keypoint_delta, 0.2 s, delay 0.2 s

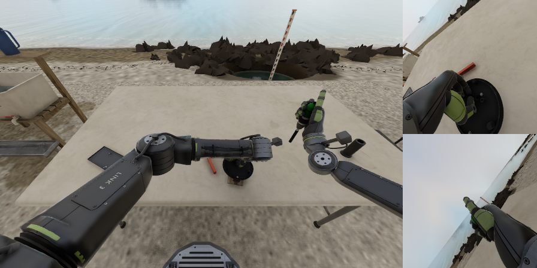R 341 288 449, -54 -20 81, 84 -22 51, 0, tips 68 94 80, 22 47 83, 6 36 71, -12 35 71, -28 43 74. L 147 534 354, 2 100 -7, 40 -7 -91, 0, tips 18 -35 106, 19 -56 108, 7 -43 69, -10 -40 62, -21 -39 56. Base. Head 0 45. Camera 590, 0 71 71, 100 0 0

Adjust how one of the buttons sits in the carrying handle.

R500499500500501500500501500t495502500i500499498m500502498r500501497l500500498 L500500502499500494501501504t500499499i500502499m500500500r500500500l500500501 B500500500
